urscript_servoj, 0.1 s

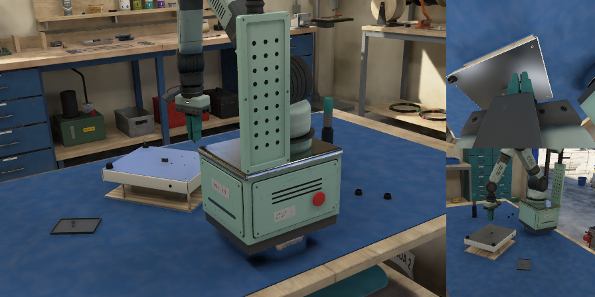R joints -17 33 -17 125 23 25 49, 386 -8 164, 0 0 -100, -92 -40 -1, 8. Camera -847 588 608, 82 -46 -34, -50 -86 -5
servoj([-0.3053, 0.5761, -0.2982, 2.1825, 0.4007, 0.4307, 0.8487])
rq_move(233)

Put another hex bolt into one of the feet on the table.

servoj([-0.1503, 0.5541, -0.2829, 2.2165, 0.3840, 0.4132, 0.7079])
rq_move(255)
